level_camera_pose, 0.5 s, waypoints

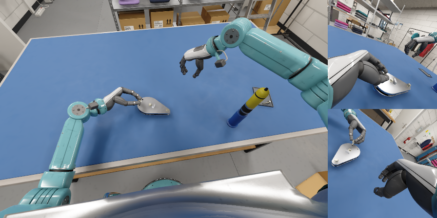R 113 403 435, 0 100 0, -86 0 52, 30, tips 15 24 124, 21 69 126, 4 69 126. L -113 466 336, 93 37 -4, -6 4 -100, 5, tips 15 -36 124, 21 -55 125, 4 -56 126. Base. Head -8 58. Camera 1296, 0 85 53, 100 0 0
R528601359500600500414500552030t500500500i500500500m500500500 L472617334593537496494504400005t500500500i500500500m500500500 B500500500 E500500

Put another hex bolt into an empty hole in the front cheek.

L472618334593537496494504400000t500495499i499502500m500504498
